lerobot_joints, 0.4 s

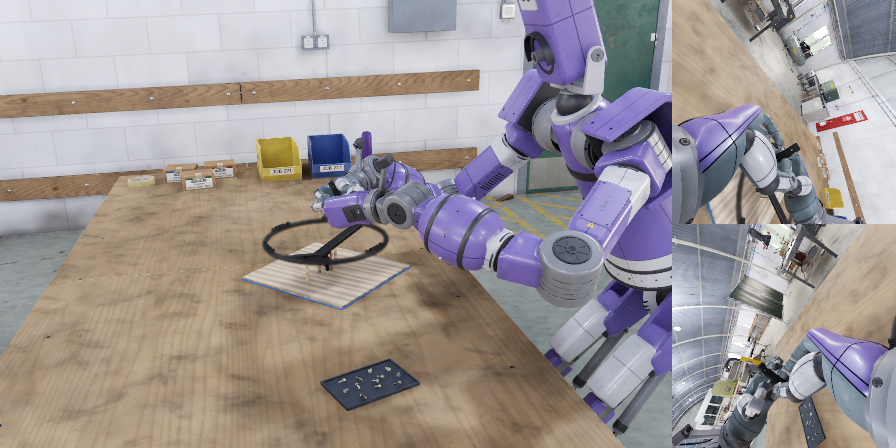R joints 65 25 -23 100 78 -44 72, 598 -7 259, -2 100 7, 96 4 -29, 1, tips 15 34 125, 16 55 126, 6 44 67, -10 41 60. L joints 87 41 -55 101 79 -28 96, 602 -9 275, 0 -100 0, -93 0 37, 13, tips 18 -27 106, 18 -67 108, 6 -44 74, -10 -40 66. Torso joints 362. Base. Camera 774 1269 646, -12 -94 -32, -99 14 -4
{"right_j1.pos": 64.6, "right_j2.pos": 25.0, "right_j3.pos": -22.9, "right_j4.pos": 99.7, "right_j5.pos": 78.0, "right_j6.pos": -44.2, "right_j7.pos": 72.1, "right_grip.pos": 1, "right_thumb_x.pos": 15.4, "right_thumb_y.pos": 33.8, "right_thumb_z.pos": 124.7, "right_index_x.pos": 16.3, "right_index_y.pos": 55.5, "right_index_z.pos": 125.9, "right_middle_x.pos": 6.5, "right_middle_y.pos": 43.7, "right_middle_z.pos": 67.2, "right_ring_x.pos": -10.0, "right_ring_y.pos": 41.4, "right_ring_z.pos": 59.8, "left_j1.pos": 87.0, "left_j2.pos": 41.3, "left_j3.pos": -54.7, "left_j4.pos": 101.2, "left_j5.pos": 78.7, "left_j6.pos": -28.1, "left_j7.pos": 95.8, "left_grip.pos": 13, "left_thumb_x.pos": 17.5, "left_thumb_y.pos": -27.4, "left_thumb_z.pos": 106.3, "left_index_x.pos": 17.8, "left_index_y.pos": -66.8, "left_index_z.pos": 108.0, "left_middle_x.pos": 6.2, "left_middle_y.pos": -43.5, "left_middle_z.pos": 74.3, "left_ring_x.pos": -10.4, "left_ring_y.pos": -40.3, "left_ring_z.pos": 66.1, "t1.pos": 361.8, "forward.pos": 0.0, "left.pos": 0.0, "turn_left.pos": 0.0}

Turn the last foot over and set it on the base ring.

{"right_j1.pos": 64.5, "right_j2.pos": 25.2, "right_j3.pos": -22.7, "right_j4.pos": 99.8, "right_j5.pos": 78.2, "right_j6.pos": -44.2, "right_j7.pos": 72.0, "right_grip.pos": 0, "right_thumb_x.pos": 15.9, "right_thumb_y.pos": 39.6, "right_thumb_z.pos": 122.7, "right_index_x.pos": 17.0, "right_index_y.pos": 50.5, "right_index_z.pos": 124.3, "right_middle_x.pos": 6.4, "right_middle_y.pos": 43.7, "right_middle_z.pos": 67.0, "right_ring_x.pos": -9.9, "right_ring_y.pos": 41.5, "right_ring_z.pos": 60.2, "left_j1.pos": 86.9, "left_j2.pos": 41.6, "left_j3.pos": -54.5, "left_j4.pos": 101.3, "left_j5.pos": 79.3, "left_j6.pos": -28.1, "left_j7.pos": 95.3, "left_grip.pos": 14, "left_thumb_x.pos": 17.4, "left_thumb_y.pos": -27.4, "left_thumb_z.pos": 106.3, "left_index_x.pos": 17.8, "left_index_y.pos": -66.9, "left_index_z.pos": 108.0, "left_middle_x.pos": 6.2, "left_middle_y.pos": -43.6, "left_middle_z.pos": 73.8, "left_ring_x.pos": -10.4, "left_ring_y.pos": -40.3, "left_ring_z.pos": 66.2, "t1.pos": 361.8, "forward.pos": 0.0, "left.pos": 0.0, "turn_left.pos": 0.0}
